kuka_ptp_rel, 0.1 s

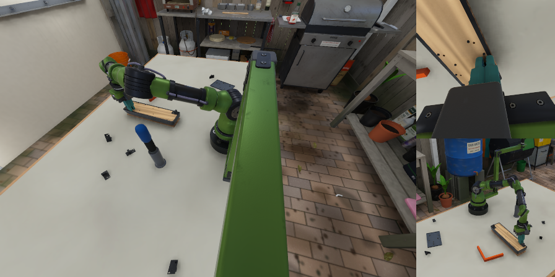R joints -30 66 -68 76 37 87 135, 533 -55 60, 7 -3 -100, 32 95 0, 5. Camera -3 427 540, 14 -60 -78, -97 -23 0

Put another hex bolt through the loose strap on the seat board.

PTP_REL {A1 0.00, A2 0.00, A3 0.04, A4 0.03, A5 0.09, A6 -0.06, A7 -0.03}
GRIP(18.5)
